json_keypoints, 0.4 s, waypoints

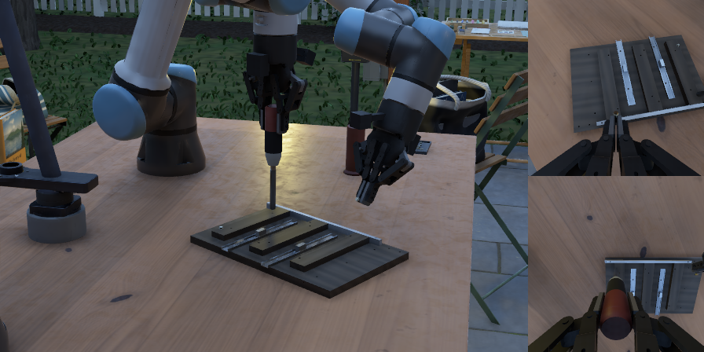R 355 151 956, 0 0 -100, 87 -50 0, 31. L 534 81 861, -31 -35 -89, -77 64 2, 2. Camera 687 -1263 1324, -23 92 -31, 97 24 0
{"right": {"points": [355.2, 150.7, 1075.8, 332.4, 163.2, 955.9, 376.9, 137.8, 955.7]}, "left": {"points": [570.7, 122.7, 967.1, 525.2, 88.1, 861.0, 542.0, 74.2, 860.5]}}

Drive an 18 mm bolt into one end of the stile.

{"right": {"points": [355.3, 152.1, 1071.3, 341.6, 157.5, 951.3, 367.6, 142.7, 951.4]}, "left": {"points": [562.5, 109.5, 928.2, 518.3, 73.5, 822.1, 533.7, 60.8, 821.9]}}
